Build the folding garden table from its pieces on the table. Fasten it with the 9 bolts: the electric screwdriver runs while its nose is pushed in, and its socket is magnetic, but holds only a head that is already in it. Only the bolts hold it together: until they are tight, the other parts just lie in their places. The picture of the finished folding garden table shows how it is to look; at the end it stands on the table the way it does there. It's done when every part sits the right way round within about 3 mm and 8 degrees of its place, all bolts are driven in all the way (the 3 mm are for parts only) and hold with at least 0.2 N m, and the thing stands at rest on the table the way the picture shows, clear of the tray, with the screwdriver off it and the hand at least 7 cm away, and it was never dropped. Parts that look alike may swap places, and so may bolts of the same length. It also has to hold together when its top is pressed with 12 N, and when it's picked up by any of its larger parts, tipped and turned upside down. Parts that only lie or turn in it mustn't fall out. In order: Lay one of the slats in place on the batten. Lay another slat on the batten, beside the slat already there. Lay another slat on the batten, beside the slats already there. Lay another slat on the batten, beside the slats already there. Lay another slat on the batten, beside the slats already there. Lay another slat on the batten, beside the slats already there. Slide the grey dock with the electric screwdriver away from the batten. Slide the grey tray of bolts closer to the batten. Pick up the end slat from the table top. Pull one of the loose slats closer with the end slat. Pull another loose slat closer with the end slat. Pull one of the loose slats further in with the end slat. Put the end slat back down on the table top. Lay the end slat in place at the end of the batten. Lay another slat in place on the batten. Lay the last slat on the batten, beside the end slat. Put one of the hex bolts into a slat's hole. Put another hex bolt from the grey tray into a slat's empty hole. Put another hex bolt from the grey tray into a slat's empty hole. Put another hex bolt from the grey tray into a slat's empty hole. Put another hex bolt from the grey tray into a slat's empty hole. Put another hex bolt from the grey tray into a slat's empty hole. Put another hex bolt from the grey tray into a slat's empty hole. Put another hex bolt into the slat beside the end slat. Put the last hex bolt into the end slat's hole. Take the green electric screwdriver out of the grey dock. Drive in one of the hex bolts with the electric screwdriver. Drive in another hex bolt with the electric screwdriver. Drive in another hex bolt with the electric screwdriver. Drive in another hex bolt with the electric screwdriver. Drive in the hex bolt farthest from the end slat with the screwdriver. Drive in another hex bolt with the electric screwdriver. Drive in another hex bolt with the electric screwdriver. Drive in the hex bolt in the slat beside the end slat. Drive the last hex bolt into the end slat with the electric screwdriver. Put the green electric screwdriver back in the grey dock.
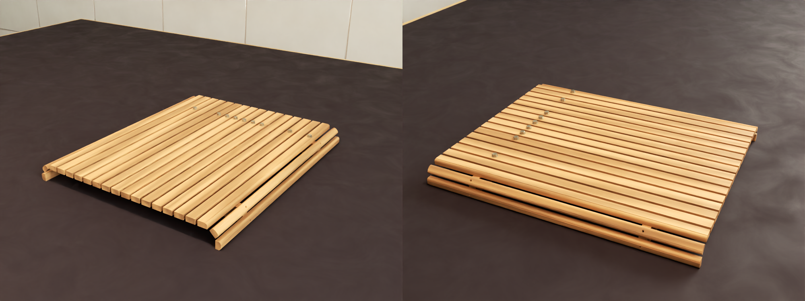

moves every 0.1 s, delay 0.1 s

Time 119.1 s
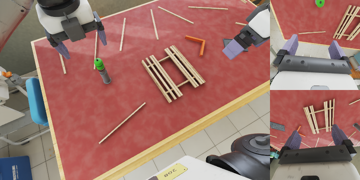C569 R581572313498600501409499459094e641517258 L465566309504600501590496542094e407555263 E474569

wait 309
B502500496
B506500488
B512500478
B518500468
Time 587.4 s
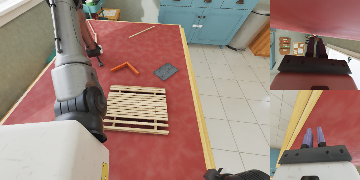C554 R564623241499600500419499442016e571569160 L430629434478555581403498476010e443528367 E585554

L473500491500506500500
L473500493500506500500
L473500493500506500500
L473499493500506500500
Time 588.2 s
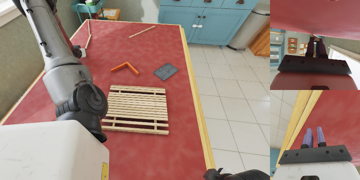C554 R564623241499600500419499442016e571568160 L408629428493555584400498493010e423530359 E585554

L496499498
L505496500
L509492500
L507487500
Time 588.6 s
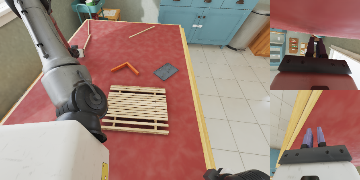C554 R564623241499600500419499442016e571569160 L408628428494555584400498494010e422529358 E585554

L503486500
L501488501
L501493500
hold
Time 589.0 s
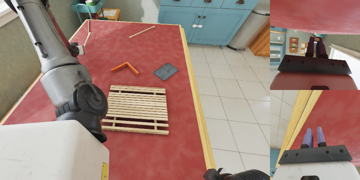C554 R564623241499600500419499442016e571569160 L409623428494555584400498494010e423525356 E585554

hold
hold
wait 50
L499498503501502503500
L499495506501505508500
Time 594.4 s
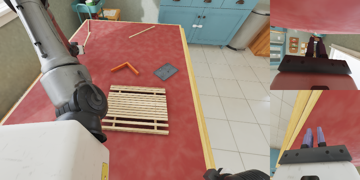C554 R564623241499600500419499442016e571569160 L409623428494555584400498494010e424524356 E585554

L498490511502508516500
L497484516502512523500
L497479521503515530500
L496476525503517535500
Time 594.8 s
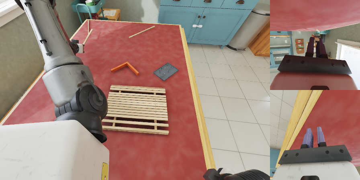C554 R564623241499600500419499442016e571569160 L409619432492551586403477505010e430523359 E585554

L496475527503518539500
L496474529503518541500
L495473528502517541500
L495472528502516540500
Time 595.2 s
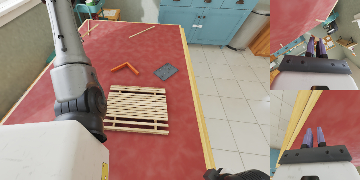C554 R564623241499600500419499442016e571569160 L407608443489542590433430525010e446524366 E585554

L495471527502514539500
L496471527501513539500
L496470527500512540500
L495470528500512540500
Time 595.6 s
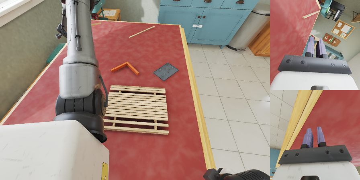C554 R564623241499600500419499442016e571569160 L405597455487534593489406532010e459528370 E585554

L495471529500511540500
L495471530499510541500
L495475530499509541500
L495479530499509541500
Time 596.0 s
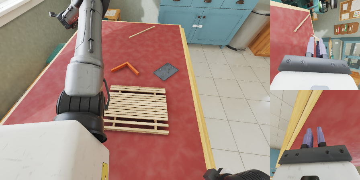C554 R564623241499600500419499442016e571569160 L404584467485526595549418530010e466536375 E585554

L494488531498508542500
L494495533497507544500
L494506532498506540500
L495514529498505533500
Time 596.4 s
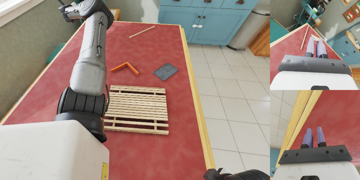C554 R564623241499600500419499442016e571569160 L401579480483520597590464523010e466551379 E585554

L495521522499503522500
L496522517499501512500
L497519511500500505500
L498513507
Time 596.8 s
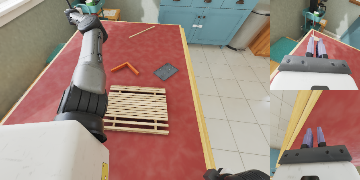C554 R564623241499600500419499442016e571569160 L399586490481516597598498519010e456568380 E585554

L499507503
L500503501
hold
hold
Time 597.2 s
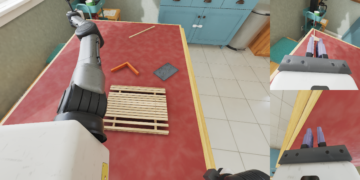C554 R564623241499600500419499442016e571569160 L399590492481515597598499519010e452573379 E585554

hold
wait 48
L500502500
L500505500
L500509499
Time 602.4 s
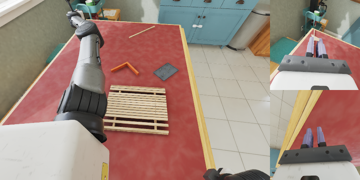C554 R564623241499600500419499442016e571569160 L399590492481515597598499519010e452573379 E585554

L501510498
L504508498
L507505499500501500500
L511501501499502500500
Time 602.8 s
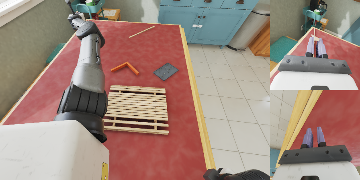C554 R564623241499600500419499442016e571569160 L400594492481515597598499519010e453573379 E585554

L514500503
L519499505499502499500
L523498506499503499500
L524497506498503499500
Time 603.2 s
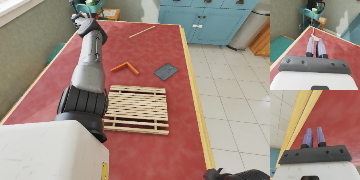C554 R564623241499600500419499442016e571569160 L407594493484516597599499517010e456569380 E585554

L524496505498503500500
L525495503497503500500
L526494503497503499500e514485500
L525494501496503499500
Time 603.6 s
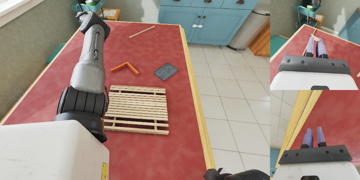C554 R564623241499600500419499442016e571569160 L417592495488520597599499512010e460564380 E585554

L524495499496503499500
L524493498496502499500
L524492498495502499500
L524491498494503499500
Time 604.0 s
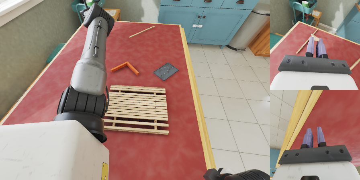C554 R564623241499600500419499442016e571568160 L427589494492525596600498509010e466556380 E585554

L523490497494503499500
L522490496494502500500
L522491494494502500500
L521492491494502499500
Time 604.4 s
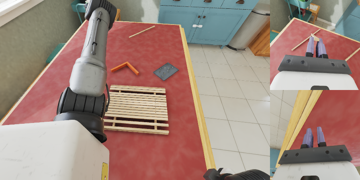C554 R564623241499600500419499442016e571568160 L437585493495533594600498506010e471547378 E585554

L520493488495502499500
L518494486495502499500
L517495484496502500500
L515496481497502500500
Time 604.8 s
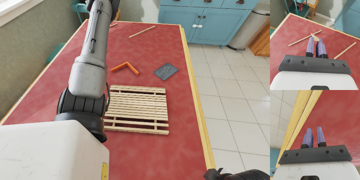C554 R564623241499600500419499442016e571568160 L445582488498540592600497503010e475537375 E585554

L513497479497501500500
L511498476498501500500
L510499474498501500500
L508500472499501500500
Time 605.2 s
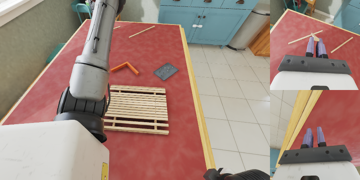C554 R564623241499600500419499442016e571568160 L450581478500543590600498501010e483529370 E585554

L507500471
L504501470
L502501471
L500500476
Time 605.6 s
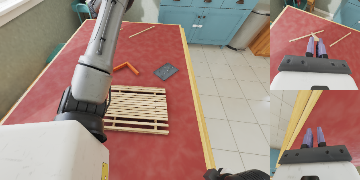C554 R564623241499600500419499442016e571568160 L453581466501543590600498500010e493523365 E585554

L499499484
L499496494
L500491502
L500481506
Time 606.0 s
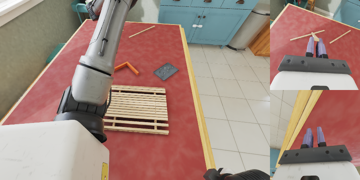C554 R564623241499600500419499442016e571568160 L453579461501544590600498500010e496519361 E585554

L500472506
L500472503
L499478501
L500488500
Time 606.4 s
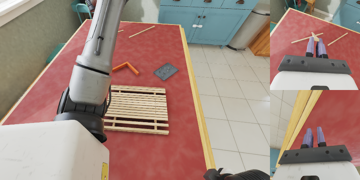C554 R564623241499600500419499442016e571568160 L453570462501544590600498500010e494514359 E585554

L500496500
hold
hold
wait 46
B504499507
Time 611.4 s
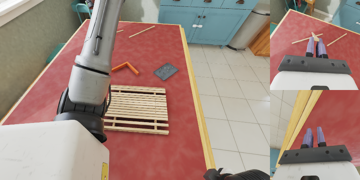C554 R564623241499600500419499442016e571568160 L453568462501544590600498500010e493512358 E585554

B513498523
B523495541
B530492554
B532491557
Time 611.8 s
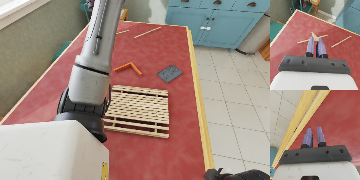C554 R558620244499600500419499441016e563566161 L446565465500543590600498501010e487510360 E585554

B528491551
L499499501 B519493536
B508497517
hold
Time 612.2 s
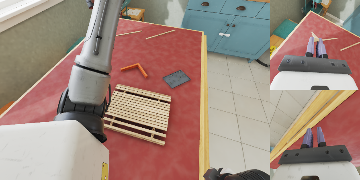C554 R561624244499600500419499441016e567570162 L447569464500544590600497501010e488514360 E585554

hold
hold
hold
hold
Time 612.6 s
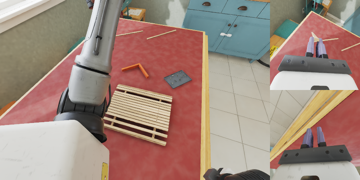C554 R560625242499600500419499442016e568571161 L448570463500544590600498501010e488515359 E585554

hold
hold
hold
hold
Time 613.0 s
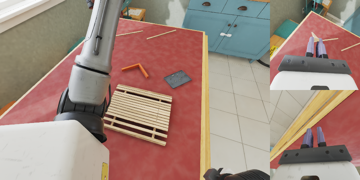C554 R560625242499600500419499442016e568571161 L448570463500544590600498501010e488515359 E585554

hold
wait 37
L503501502501500496500
L506502505501499490500
L512504511502497480500
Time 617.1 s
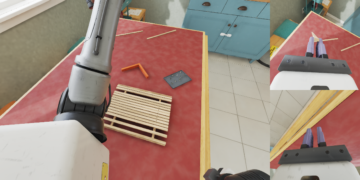C554 R560625245499600500419499441016e568571163 L447570465501543590600496501010e487515361 E585554

L517506516502497470500
L522512519502496462500
L526517521502495457500
L529524521501495455500
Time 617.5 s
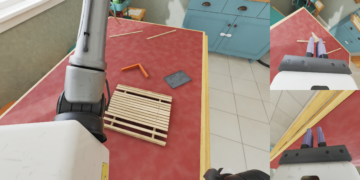C554 R560625245499600500419499441016e568571163 L454573472513538592590457505010e476514363 E585554

L531529520501495454500
L531528519500495454500
L532523518500495454500
L532515516499495453500
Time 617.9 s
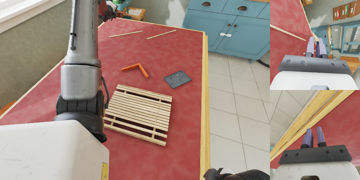C554 R560625244499600500419499441016e568571163 L467584480526524594544411510010e462524371 E585554

L531509515498494453500
L530503514498495453500
L529500513498495453500
L527497512497495452500
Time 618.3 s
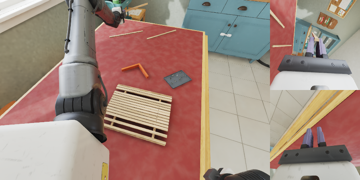C554 R560625242499600500419499442016e568571161 L481588485529507595478403514010e455537374 E585554

L525496512496495452500
L523494511496496453500
L522493510496496454500
L521492509496496455500
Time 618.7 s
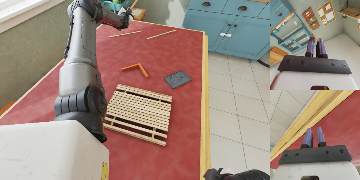C554 R560625245499600500419499441016e568571163 L490586492522494597420441514010e452550380 E585554

L519493508495496455500
L518494506495496455500
L517494505495495455500
L517495505494495454500
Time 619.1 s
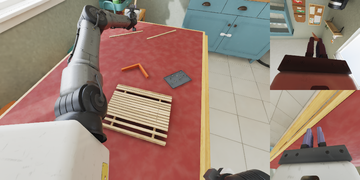C554 R560625245499600500419499441016e568571163 L498583496510491599401504510010e454561382 E585554

L517495504494496454500
L518496503494496455500
L519497502493496455500
L520498501493496455500
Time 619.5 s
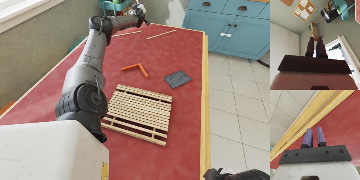C554 R560625245499600500419499441016e568571163 L505581497498497600425566501010e461571383 E585554

L521498500492496456500
L523498498491495456500
L526498497491495456500
L529496495490495455500
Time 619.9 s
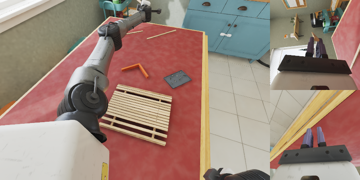C554 R560625242499600500419499442016e568571161 L515581495495512599481597487010e472577381 E585554

L531494493489495456500
L535490491488495456500
L538486489487496455500
L543484485486496454500
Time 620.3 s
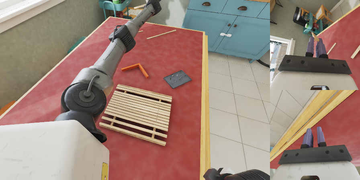C554 R560625242499600500419499442016e568571161 L528579492502530595545585472010e487578378 E585554

L546486482484495454500
L546491480483496457500
L543497481484497463500
L532506485488498473500
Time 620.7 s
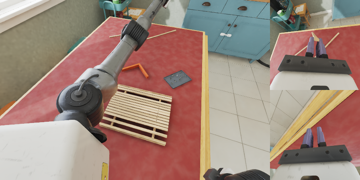C554 R560625245499600500419499441016e568571163 L547573487521544587588531463010e500570377 E585554

L522513490491499481500
L510518494495499490500
L504519496
L499516496
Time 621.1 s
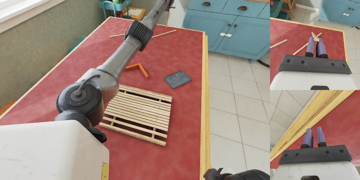C554 R560625245499600500419499441016e568571163 L557577482533548581593498463010e503571375 E585554

L498511494e482520506
L500506489
L503504484
L508503478
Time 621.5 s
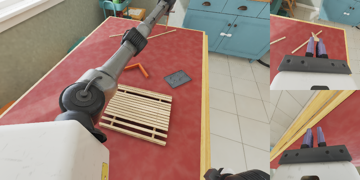C554 R560625242499600500419499442016e568571161 L558582477533548581593498463010e497580375 E585554

L512503473
L513502469
L512501467
L511501466
